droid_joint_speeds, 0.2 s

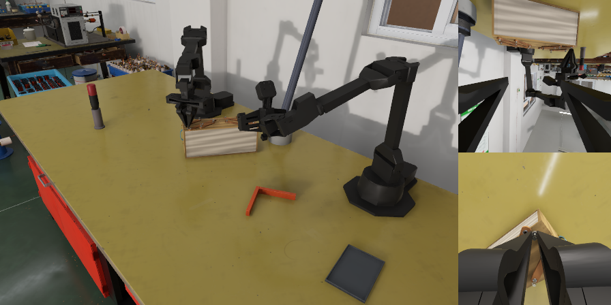R joints 46 20 78 1 81 -159, 376 -137 144, 0 2 -100, 43 -90 -2, 6. L joints 28 5 110 79 74 -113, 315 114 238, -29 -91 -28, 95 -31 2, 66. Camera 1002 781 664, -58 -64 -50, -74 67 1

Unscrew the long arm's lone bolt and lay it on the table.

[0.00, 0.00, 0.00, 0.00, 0.00, 0.00, 1.00, 0.00, 0.00, 0.00, 0.00, 0.00, 0.00, 0.00]
